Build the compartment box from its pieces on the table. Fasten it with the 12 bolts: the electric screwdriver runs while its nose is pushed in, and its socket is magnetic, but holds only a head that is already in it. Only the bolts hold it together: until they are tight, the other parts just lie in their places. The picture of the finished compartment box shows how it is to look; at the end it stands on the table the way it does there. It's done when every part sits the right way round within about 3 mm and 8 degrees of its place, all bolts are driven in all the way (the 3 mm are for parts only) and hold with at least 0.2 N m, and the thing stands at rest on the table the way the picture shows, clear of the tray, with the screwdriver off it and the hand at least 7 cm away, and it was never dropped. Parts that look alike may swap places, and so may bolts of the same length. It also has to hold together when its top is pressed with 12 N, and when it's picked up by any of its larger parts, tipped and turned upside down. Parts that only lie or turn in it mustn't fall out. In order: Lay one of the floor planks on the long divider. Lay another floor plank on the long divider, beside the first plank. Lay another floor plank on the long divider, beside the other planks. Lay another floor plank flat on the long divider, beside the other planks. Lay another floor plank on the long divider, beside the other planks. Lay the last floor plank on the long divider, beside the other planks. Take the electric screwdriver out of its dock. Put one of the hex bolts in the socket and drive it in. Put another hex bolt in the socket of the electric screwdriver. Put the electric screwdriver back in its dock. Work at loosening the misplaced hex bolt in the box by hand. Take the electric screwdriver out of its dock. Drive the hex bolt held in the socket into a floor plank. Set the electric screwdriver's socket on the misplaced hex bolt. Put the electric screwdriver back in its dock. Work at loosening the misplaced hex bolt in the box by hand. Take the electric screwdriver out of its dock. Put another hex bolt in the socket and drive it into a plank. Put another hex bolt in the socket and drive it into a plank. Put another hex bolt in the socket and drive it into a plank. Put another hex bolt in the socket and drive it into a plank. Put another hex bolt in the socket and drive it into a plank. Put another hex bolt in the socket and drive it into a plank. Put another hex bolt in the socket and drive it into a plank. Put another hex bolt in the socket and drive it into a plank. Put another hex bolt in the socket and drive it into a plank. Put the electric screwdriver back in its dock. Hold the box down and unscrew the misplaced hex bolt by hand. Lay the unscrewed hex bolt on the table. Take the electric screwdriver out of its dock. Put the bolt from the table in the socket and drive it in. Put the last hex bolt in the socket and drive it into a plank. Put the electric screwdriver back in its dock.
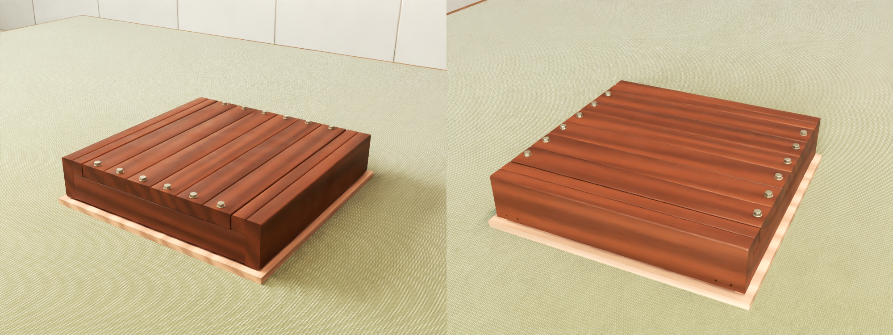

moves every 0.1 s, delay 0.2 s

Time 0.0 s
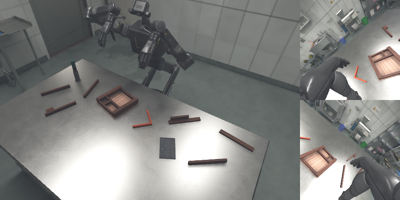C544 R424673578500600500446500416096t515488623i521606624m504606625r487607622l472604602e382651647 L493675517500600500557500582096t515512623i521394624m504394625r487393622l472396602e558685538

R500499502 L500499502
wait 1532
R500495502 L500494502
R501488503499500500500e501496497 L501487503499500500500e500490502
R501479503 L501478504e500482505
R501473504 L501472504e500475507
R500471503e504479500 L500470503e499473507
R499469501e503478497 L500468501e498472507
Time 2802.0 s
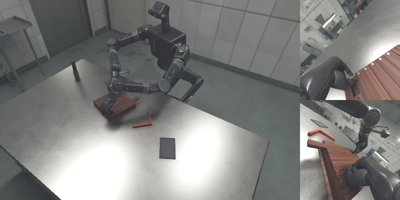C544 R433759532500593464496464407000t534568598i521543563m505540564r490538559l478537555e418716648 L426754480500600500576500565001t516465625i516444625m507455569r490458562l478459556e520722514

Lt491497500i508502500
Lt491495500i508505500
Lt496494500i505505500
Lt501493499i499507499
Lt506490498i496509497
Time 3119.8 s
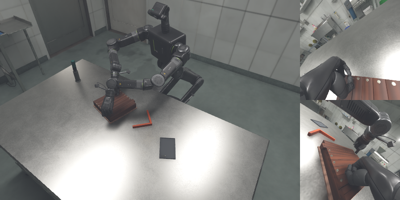C544 R433760532500593464495464407000t534568598i521543563m505540564r490538559l478537555e418716648 L427756479500600500524500597000t518462606i519448608m507456568r490459560l479460555e511716517

L501499500500481499500
L500499500500481499500i500504498
L500499500500481500500
L501499500500482500500t500497499
L501499500500488500500
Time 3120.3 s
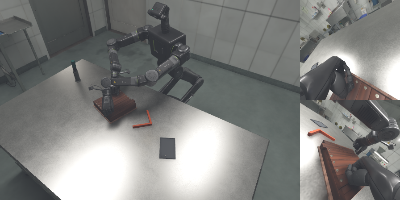C544 R433760532500593464495464407000t534568598i521543563m505540564r490538559l478537555e418716648 L427756480500600501493499600000t518461606i519448608m507456568r490459560l479460555e501712525

Lt500497499
hold
hold
Li501504498
hold
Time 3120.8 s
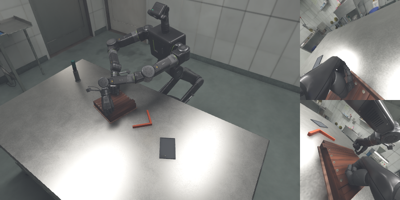C544 R433760532500593464495464407000t534568598i521543563m505540564r490538559l478537555e418716648 L427756480500600501476499597000t518460606i519449608m507456568r490459560l479460555e495708531

L501499500
L501498500t500496498
hold
L501497500
L501499500
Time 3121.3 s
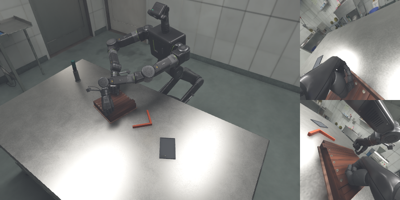C544 R433760532500593464495464407000t534568598i521543563m505540564r490538559l478537555e418716648 L427756480500600501476499597000t518460606i520449608m507456568r490459560l479460555e495708531

hold
hold
hold
hold
hold
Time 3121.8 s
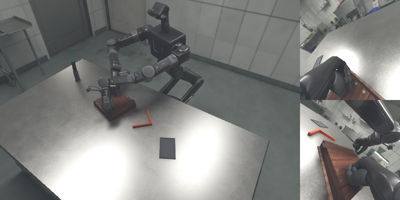C544 R433760532500593464495464407000t534568598i521543563m505540564r490538559l478537555e418716648 L427756480500600501476499597000t518460606i520449608m507456568r490459560l479460555e495708531

hold
L501498500500501500500t499497498i500503497
L501495500500503500500t499502500i499497499m500500503r500500502l500500502
L501492499500508500500t500507500i499491499m500500505r500501505
L501490499500515500500t500509501i499489499m500500505
L500491500500523500500r500501503l500500502
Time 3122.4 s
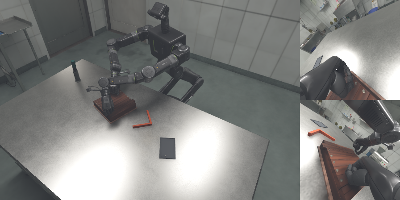C544 R433760532500593464495464407000t534568598i521543563m505540564r490538559l478537555e418716648 L427756480500600501477499597000t518460606i519449608m507456568r490459560l478460555e496708530

L500499500500529500500t499503500m500500502r500500502
L500500500500533500500
L500500500501536500500l501501502
L500499500501536501500
L500500500501535501500e527504482
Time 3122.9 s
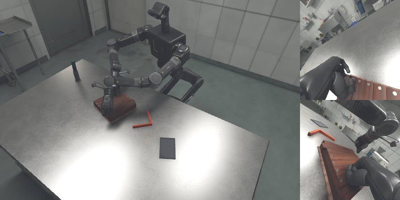C544 R433760532500593464495464407000t534568598i521543563m505540564r490538559l478537555e418716648 L427753479501600500519500598007t517469607i518437607m507457574r490460566l478460558e508715519

L500500500500535501500
L500499500500535500500
L500499500500536500500
L499499500501536501500
L500500500501536501500
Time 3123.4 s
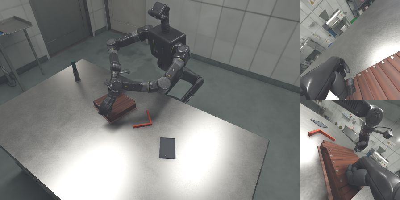C544 R434760532500593464495464407000t534568598i521543563m505540564r490538559l478537555e418716648 L426753479501600500574500567007t517469606i518437607m507457574r490460566l479461560e521717510

L500500500500535500500
L500499500500535500500
L499498500500533501500
L500499500500527501500
L500499500500520500500
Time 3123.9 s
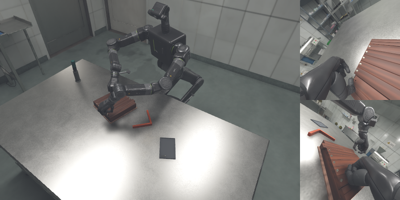C544 R434760532500593464495464407000t534568598i521543563m505540564r490538559l478537555e418716648 L426753479501600500599499510007t517469606i518437607m507457574r490460566l479461560e521715510

L500499500500512500500
hold
L501500500499501500500
hold
hold
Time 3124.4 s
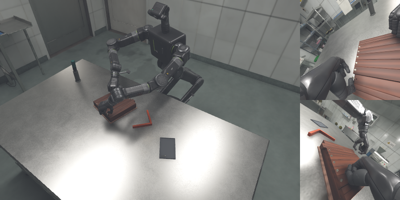C544 R433760532500593464496464407000t534568598i521543563m505540564r490538559l478537555e418716648 L425753480500600500598500479007t517469606i518437607m507457574r490460566l479461560e514711513

hold
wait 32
Lt501499500i500501500
L500501500500501500500t501498500i499500500
L500503499t500497499i500502499m500500499r500500499l500500499
L500504499500501499500t500495498i501504498m500500497r500500497l500500497
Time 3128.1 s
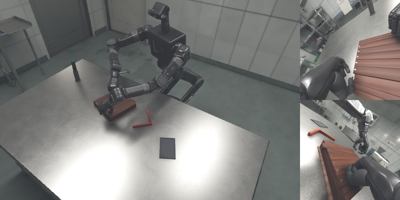C544 R434760532500593464496464407000t534568598i521543563m505540564r490538559l478537555e418716648 L425753479500600499598500479006t518468606i518437607m507457574r490460566l479461560e515711513

L500504500500501499500t500494497i501506498
L500504500m500500497r500500497l501500497
L500504500t500497499i500503499m500500497r500500497l501499498
Lt500497500i500503500m500500497r500500497l501499498
Lm500500497r500500497l500500498
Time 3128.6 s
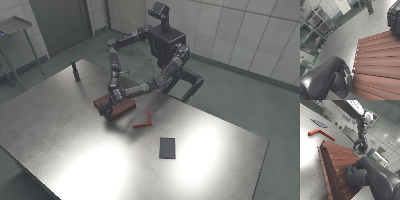C544 R433760532500593464496464407000t534568598i521543563m505540564r490538559l478537555e418716648 L426755479501600500597499478000t518461604i519443605m507457570r491460563l479461556e513711514

L500500500t499505503i499497503m499500500r500500499l500500499
Lt500505503m499500506r499500505l500501505
hold
Lt500503501
Lt500503501
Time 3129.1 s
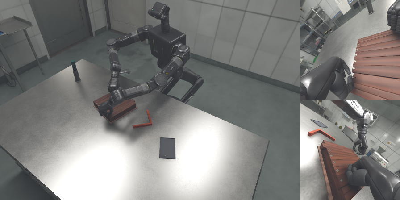C544 R434760532500593464496464407000t534568598i521543563m505540564r490538559l478537555e418716648 L425755479501600499597499478000t518463605i518442608m506457571r490460563l479461557e513711514

Lt500502501r500500501
Lt500500501
Lt500499500
L500499501
Lm500500501
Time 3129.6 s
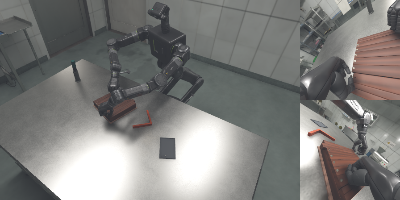C544 R434760532500593464496464407000t534568598i521543563m505540564r490538559l478537555e418716648 L425756479501600500597499478002t518465607i518441608m506457573r490460566l479461559e513711514

L500499501
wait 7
Rt497487511 L500500501
hold
hold
L500500500
Rt498487510
hold
hold
hold
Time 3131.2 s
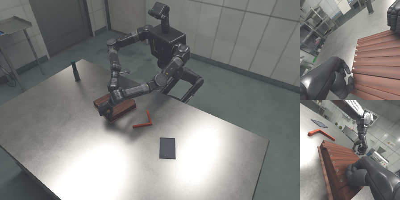C544 R434760532500593464496464407000t534568599i521543563m505540564r490538559l478537555e418716648 L425756479501600500597499478001t518465607i518441608m506457574r490460566l479461559e513712514

hold
Lt500498500i501503500
Lt500496500i501505500
Li501506500
Lt500502499i500506499
Lt500500498i500501498r500500499
Lt501497497i501502497m500500498r500499498l500500498
Rt498487509 Lt501492497i501505497m500500497r500500497l500500497
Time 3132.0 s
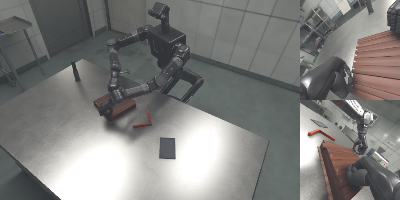C544 R434760532500593464496464407000t534568599i521543563m505540564r490538559l478537555e418716648 L425756479501600500597499478000t517464607i519447608m506457574r490460566l479461559e513712514

Li501506497m500500497r500500497
Lm500500497r500500497l501499497
Lm500500497r500500497
Rt498488510 Lm500500497r500500497l501499498
Lm500500497r500500497l500500498
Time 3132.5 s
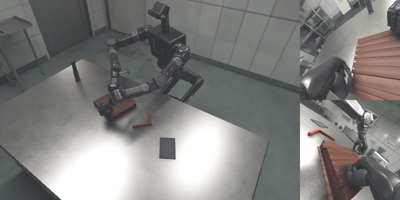C544 R434760532500593464496464407000t534568598i521543563m505540564r490538559l478537555e418716648 L425755479501600500597499478000t518463606i519447607m506457570r490460562l479460556e513712514

Lm500500497l500500498
Lm500500497r500499497l500500498
Lm500500497l500499498
Lm500499498
Lm500499498r500499499l500499499
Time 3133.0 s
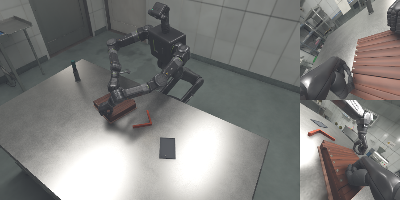C544 R434760532500593464496464407000t534568598i521543563m505540564r490538559l478537555e418716648 L425755479501600500597499478000t518463606i519447607m506457565r490459558l479460552e513712514

Lm500499499
L500500500500498500500r500499499
L500500500500491500500r499499499
L500500500500484500500r499498499
L500500500500481500500
L500500501500481500500e515506492
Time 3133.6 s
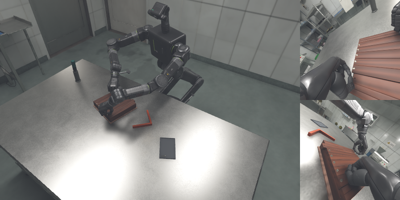C544 R434760532500593464496464407000t534568598i521543563m505540564r490538559l478537555e418716648 L425755479501600500599499486000t518463606i519447607m506455563r490458556l478459551e515713513

L500499501500481501500t501493496
Rt499489510 L499499501500481501500
L499499500501481500500
Rt499489509 L499499500501481500500
L499499501500481500500
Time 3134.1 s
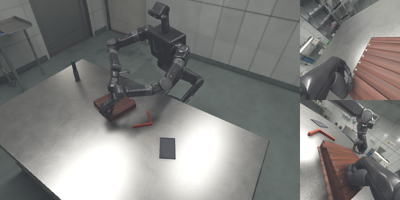C544 R434760532500593464496464407000t534568598i521543563m505540564r490538559l478537555e418716648 L426755479500600500598500520000t517463606i519447607m506455563r490457556l478458551e522717509

L500499501500481500500
L499499501500481500500
L499499500500481500500
L499499500500481500500
L499500501500481499500
